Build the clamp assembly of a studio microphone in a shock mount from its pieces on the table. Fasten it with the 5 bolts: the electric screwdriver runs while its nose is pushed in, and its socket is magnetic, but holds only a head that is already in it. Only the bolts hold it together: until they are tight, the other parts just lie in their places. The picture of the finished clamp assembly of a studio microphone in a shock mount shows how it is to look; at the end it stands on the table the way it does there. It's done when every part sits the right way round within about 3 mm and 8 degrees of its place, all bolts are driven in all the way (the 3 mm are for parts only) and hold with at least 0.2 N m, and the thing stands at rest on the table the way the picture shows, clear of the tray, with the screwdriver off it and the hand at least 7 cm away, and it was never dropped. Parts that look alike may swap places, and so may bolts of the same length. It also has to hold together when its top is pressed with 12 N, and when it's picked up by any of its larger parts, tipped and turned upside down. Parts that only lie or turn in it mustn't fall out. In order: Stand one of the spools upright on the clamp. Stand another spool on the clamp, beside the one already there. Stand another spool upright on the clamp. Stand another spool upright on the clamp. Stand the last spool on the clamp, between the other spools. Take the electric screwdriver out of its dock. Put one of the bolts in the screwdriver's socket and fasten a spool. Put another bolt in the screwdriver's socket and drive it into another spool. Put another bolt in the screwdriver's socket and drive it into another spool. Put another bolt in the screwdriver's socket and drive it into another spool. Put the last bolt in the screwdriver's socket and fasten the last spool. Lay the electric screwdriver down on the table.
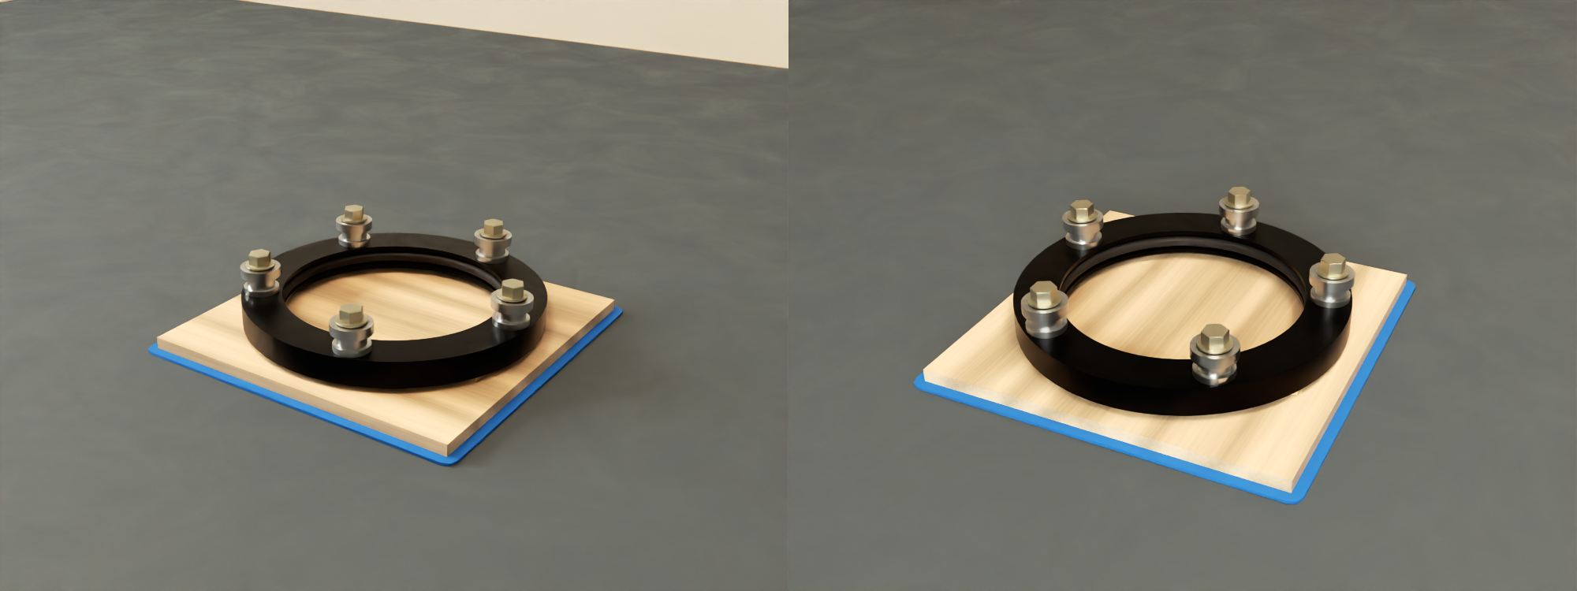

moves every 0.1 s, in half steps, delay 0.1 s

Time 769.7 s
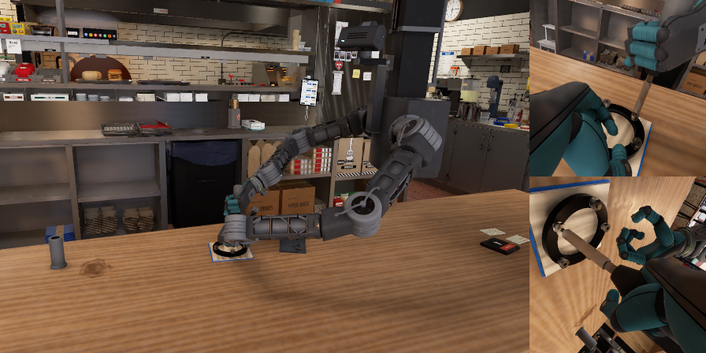C516 R464620573403525498511536407000t537565602i520536571m505537570r491534566e539577677 L485643549542571557580500440006t518468607i518438607m506456574r490460566e570594497

Rt498509494m500506480
hold
hold
hold
Rm501506480
hold
hold
Ri501509483
Rt497509495
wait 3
R498500501
R499506503t496509494
R500510504
R502514504502500499500
R502514504
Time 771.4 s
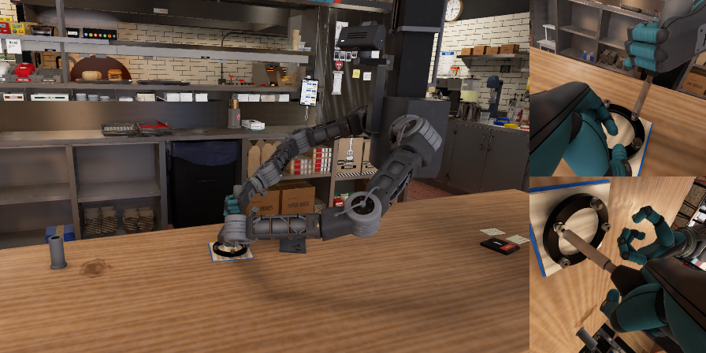C516 R463621573403526498512536407000t537565602i520536571m505537570r491534566e539578677 L485643549542571557580500440006t518468607i518438607m506456574r490460566e570594497

R502512504t497509495
R503512505
R504514505m502506480
hold
Ri502509483
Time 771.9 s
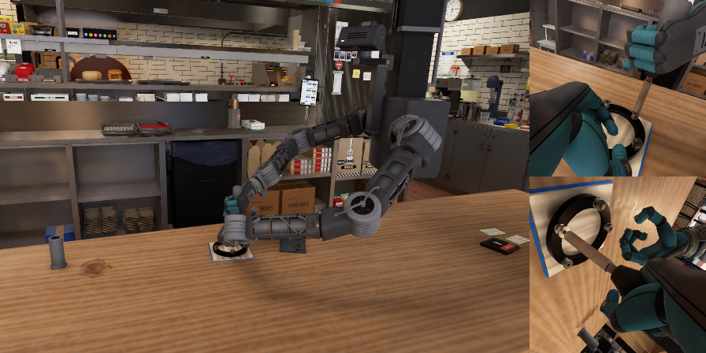C516 R463622574403526498512536408000t537565602i520536571m505537570r490534566e539578677 L485643549542571557580500440006t518468607i518438607m506456574r490460566e570594497

hold
R505514502
hold
R504512503
Rm501506480
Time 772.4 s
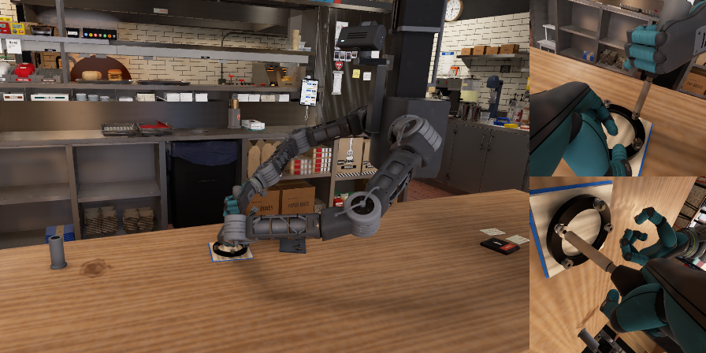C516 R463622574404526498512536408000t537565602i520536571m506537570r491534566e539578677 L484643549542571557580500440006t518468607i518438607m506456574r490460566e570594497

hold
R505514502
hold
hold
hold
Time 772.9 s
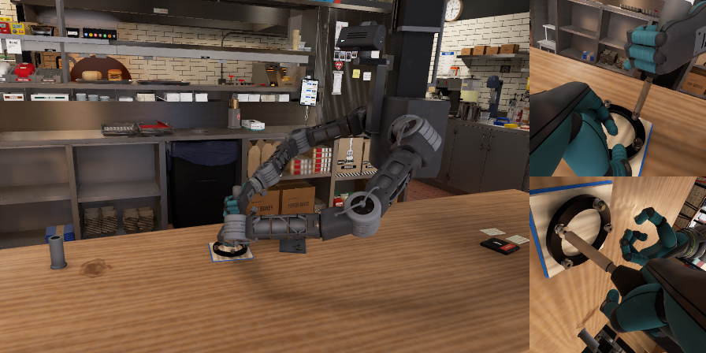C516 R463622574404526498512536408000t537565602i520536571m505537570r490534566e539578677 L484643549542571557580500440006t518468607i518438607m506456574r490460566e570594497

hold
hold
hold
hold
hold
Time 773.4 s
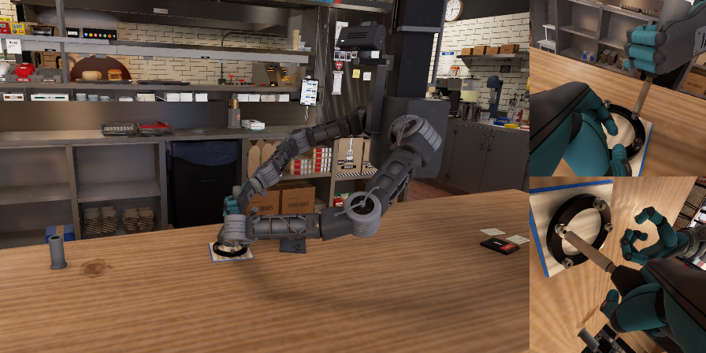C516 R463622574404526498512536408000t537565602i520536571m505537570r491534566e539578677 L484643549542571557580500440006t518468607i518438607m506456574r490460566e570594497

hold
hold
hold
hold
Rr501508480
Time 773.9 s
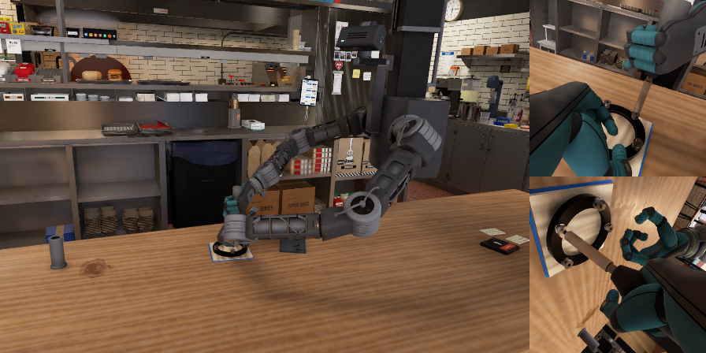C516 R463622573404526498512536408000t537565602i520536571m505537570r490534566e539578677 L484643549542571557580500440006t518468607i518438607m506456574r490460566e570594497

hold
hold
hold
hold
hold
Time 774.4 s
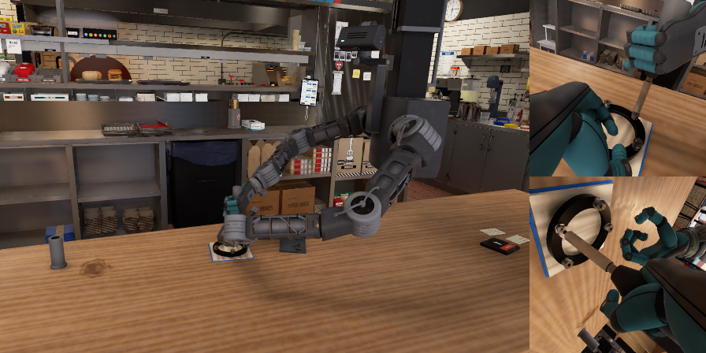C516 R463622574404526498512536408000t537565602i520536571m505537570r491534566e539578677 L485643549542571557580500440006t518468607i518438607m506456574r490460566e570594497

hold
hold
hold
hold
hold
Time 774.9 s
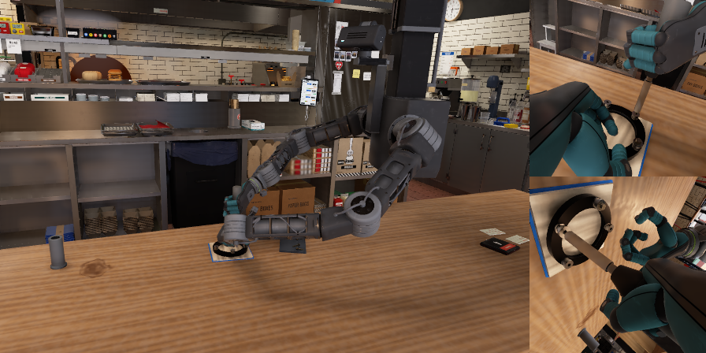C516 R463622573404526498512536408000t537564602i520536571m505537570r491534566e539578677 L484643549542571557580500440006t518468607i518438607m506456574r490460566e570594497

hold
Rt498510494
hold
Re547598497
hold
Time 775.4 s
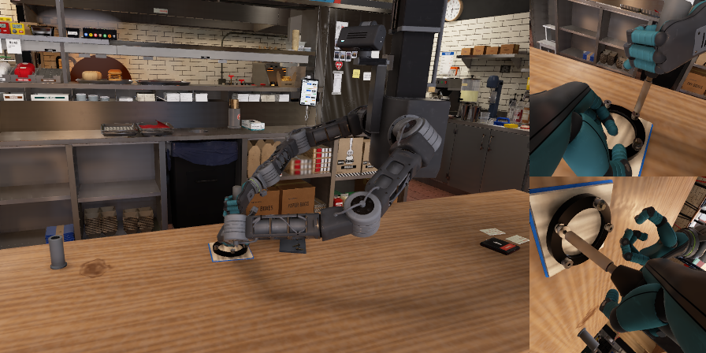C516 R463621573403526498512537408000t538564603i520536571m505537570r491534566e539578677 L484643549542571557580500440006t518468607i518438607m506456574r490460566e570594497

Ri501509483
R502510504
R504504503
R504500503
R504498503
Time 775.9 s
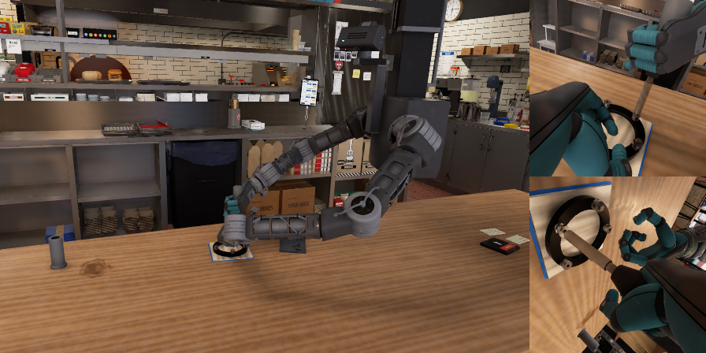C516 R463621573404527498512536408000t538564603i520536571m505537570r491534566e544589677 L485643549542571557580500440006t518468607i518438607m506456574r490460566e570594496

R501496502
R500494500
R500490500r500508480
R500488500t496510493
R498490501
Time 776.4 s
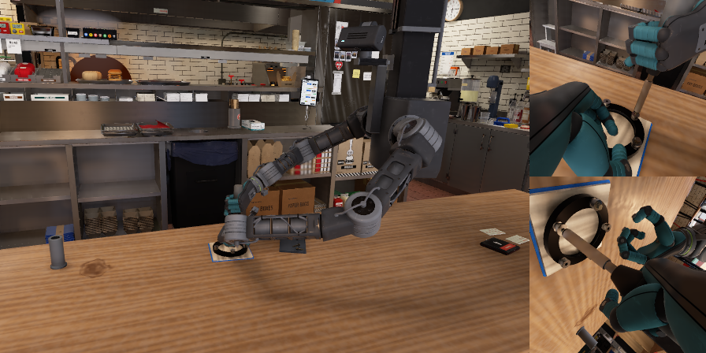C516 R464620573403525498511536408000t538564603i520536571m505537570r491534566e544589677 L485643549542571557580500440006t518468607i518438607m506456574r490460566e570594496

hold
R501500497
hold
hold
hold
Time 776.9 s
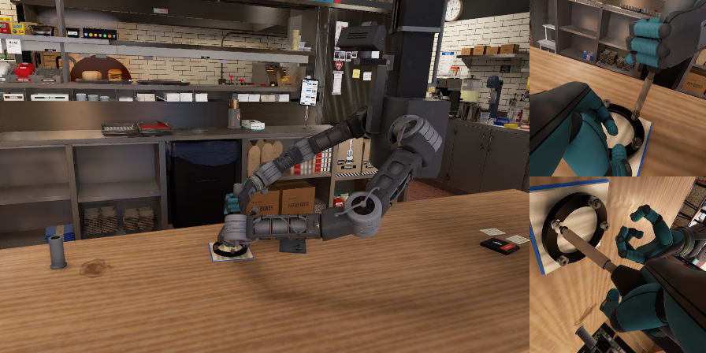C516 R464619573403525498511537408000t537565602i520536571m505537570r491534566e544588677 L485643549542571557580500440006t518468607i518438607m506456574r490460566e570594496

hold
Rt497509495
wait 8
Rr499508480
hold
hold
hold
hold
Rr500508480
Ri502509483
hold
hold
hold
hold
hold
hold
hold
Ri501509483
R500498500
hold
hold
hold
R498502501
R498504501
R500506500
R500504500
R500498500
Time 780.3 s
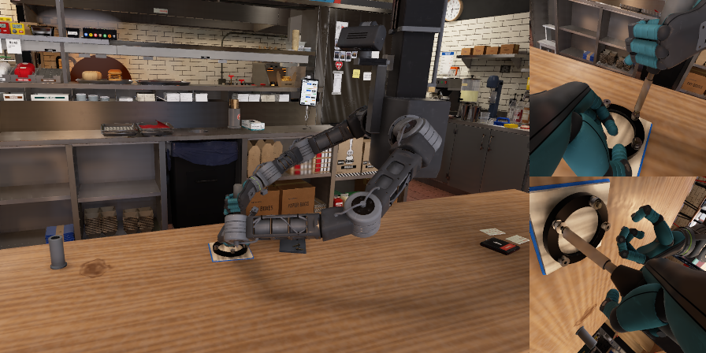C516 R463620573403525498511537408000t537565602i520536571m505537570r490534566e544588677 L485643549542571557580500440006t518468607i518438607m506456574r490460566e570594496

hold
hold
hold
hold
hold
hold
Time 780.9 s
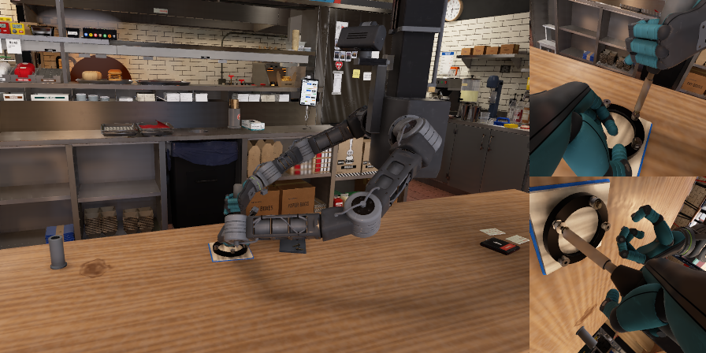C516 R463620573403525498511537408000t537565602i520536571m505537570r491534566e544588677 L485643549542571557580500440006t518468607i518438607m506456574r490460566e570594496

hold
hold
hold
R500500500
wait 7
Ri502509483
hold
hold
hold
hold
hold
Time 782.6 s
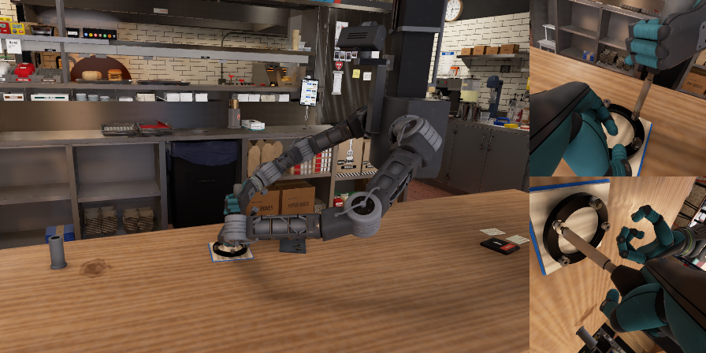C516 R463620573403525498511537408000t537565602i520536571m505537570r491534566e544588677 L485643549542571557580500440006t518468607i518438607m506456574r490460566e570594496

hold
hold
Ri501509483r501508480
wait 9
R500502500r500508480
R500506500
R501512502
R501514502
R502512504
hold
R502512504
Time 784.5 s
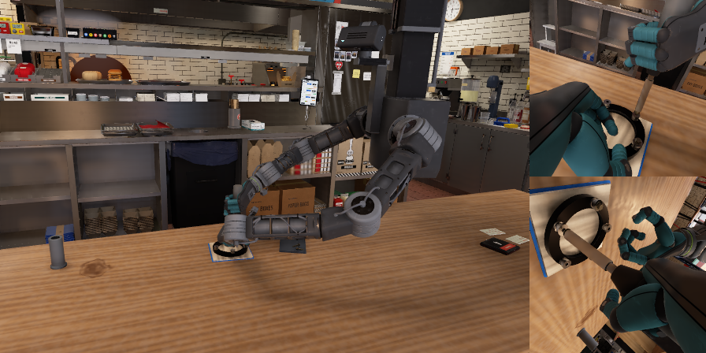C516 R464621573404527498512536408000t537565602i520536571m505537570r491534566e544588677 L485643549542571557580500440006t518468607i518438607m506456574r490460566e570594497

hold
hold
R502508504
R502510504
R502512504
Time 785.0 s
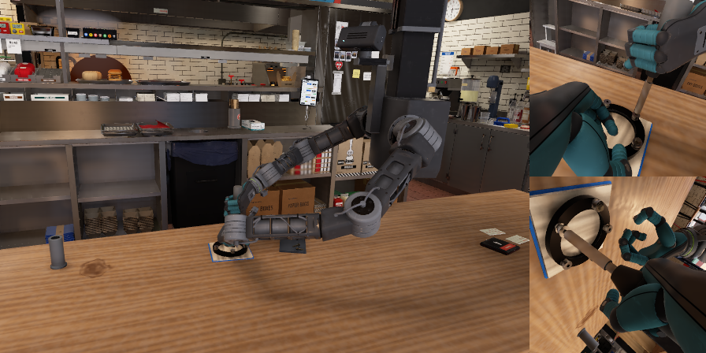C516 R463622573404526498512536407000t537565602i520536571m505537570r491534566e544589677 L485643549542571557580500440006t518468607i518438607m506456574r490460566e570594496

hold
R502512504
hold
R502512504
hold
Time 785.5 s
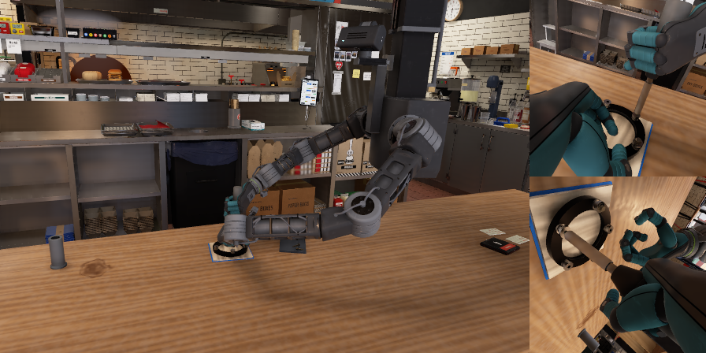C516 R463622573404527498512536407000t537565602i520536571m505537570r491534566e544589677 L485643549542571557580500440006t518468607i518438607m506456574r490460566e570594496

R502512504
R502512504i502509483
hold
R503512505
hold
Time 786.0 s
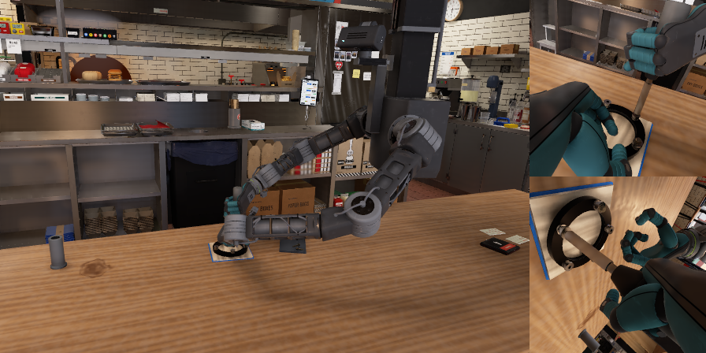C516 R463622573404527498512536407000t537565602i520536571m505537570r491534566e544589677 L485643549542571557580500440006t518468607i518438607m506456574r490460566e570594496

R502512504
R502514504
hold
hold
hold
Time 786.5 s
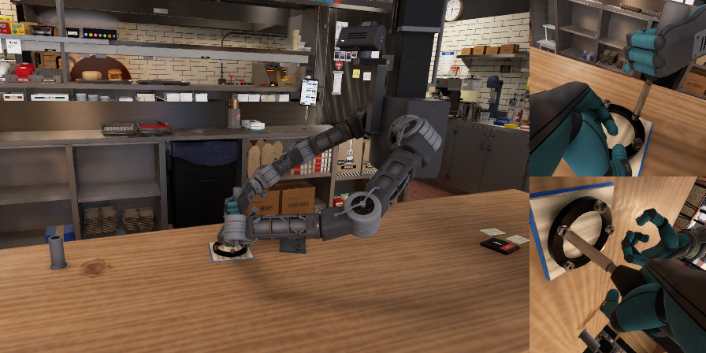C516 R463623573404527498512536407000t537565602i520536571m505537570r491534566e545589677 L485643549542571557580500440006t518468607i518438607m506456574r490460566e570594496

R503512505
hold
R502514504i501509483
hold
hold
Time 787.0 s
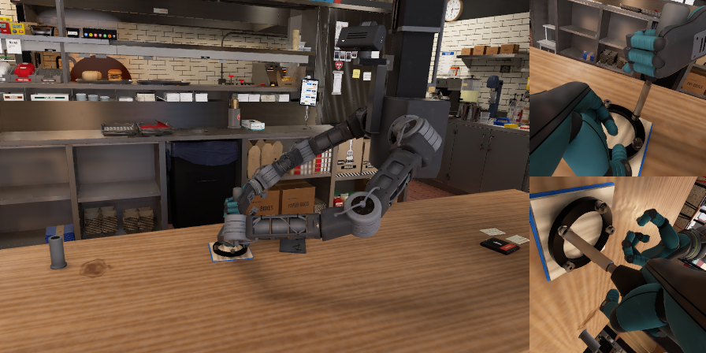C516 R463623573404527498512536407000t537565602i520536571m505537570r491534566e545590676 L485643549542571557580500440006t518468607i518438607m506456574r490460566e570594496

hold
hold
R503512505
R503514505
hold
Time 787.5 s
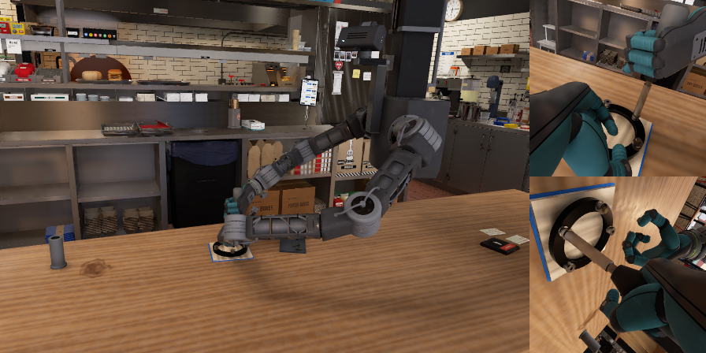C516 R463623573404527498512536407000t537565602i520536571m505537570r491534566e545590677 L485643549542571557580500440006t518468607i518438607m506456574r490460566e570594496

Rr501508480
hold
hold
hold
hold
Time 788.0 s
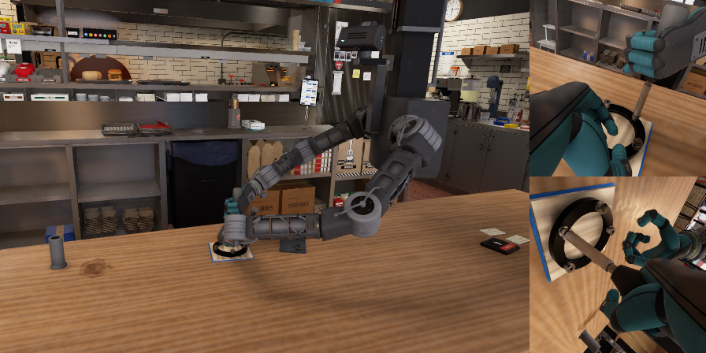C516 R463624573404527498512536407000t537565602i520536571m505537570r491534566e545590677 L485643549542571557580500440006t518468607i518438607m506456574r490460566e570594496

Ri502509483
R502506504e526542494
R500422500
R499322494
R498324492
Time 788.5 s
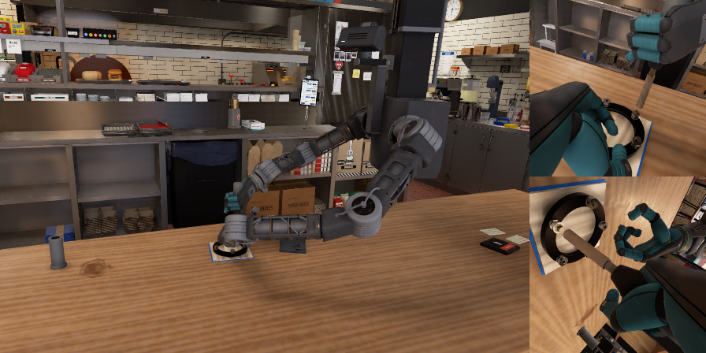C516 R464612573404527498512536408000t537565602i520536571m505537570r491534566e546592676 L485643549542571557580500440006t518468607i518438607m506456574r490460566e570595496

R496410497
R503474501
hold
hold
Ri501509483
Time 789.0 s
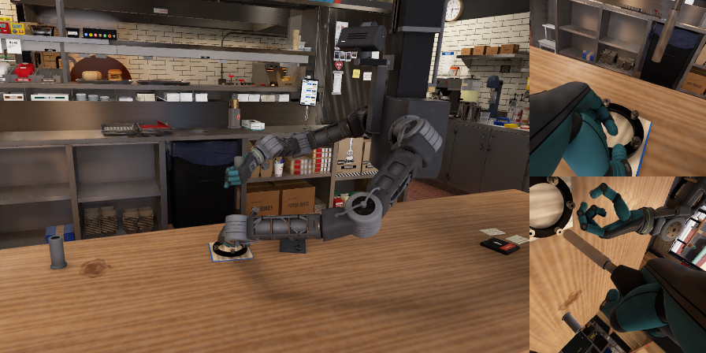C516 R464594573403526498511537408000t537565602i520536571m505537570r491534566e540582677 L485643549542571557580500440006t518468607i518438607m506456574r490460566e570595496

hold
hold
hold
hold
hold
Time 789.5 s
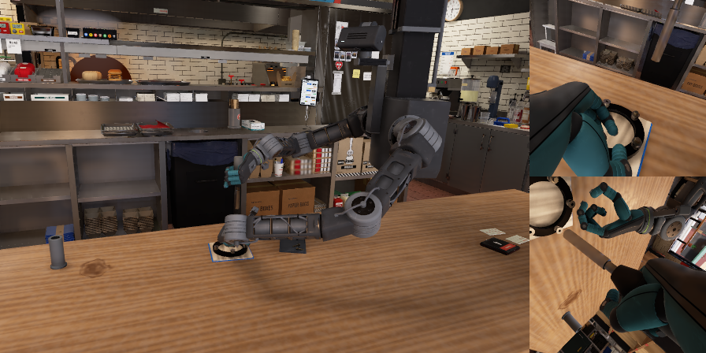C516 R463594573403525498511537408000t537565602i520536571m505537570r491534566e541582677 L485643549542571557580500440006t518468607i518438607m506456574r490460566e570595496

hold
hold
hold
hold
hold
Rr500508480
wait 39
Ri502509483
hold
hold
Rr499508480
hold
hold
hold
Ri501509483
hold
Rr500508480
hold
hold
hold
hold
hold
hold
hold
hold
hold
hold
hold
hold
hold
hold
hold
hold
hold
hold
hold
hold
hold
hold
hold
hold
hold
L505500502498500501500
Ri502509483 L517502507495502503500
L533506517490502507500
L549510527486504511500
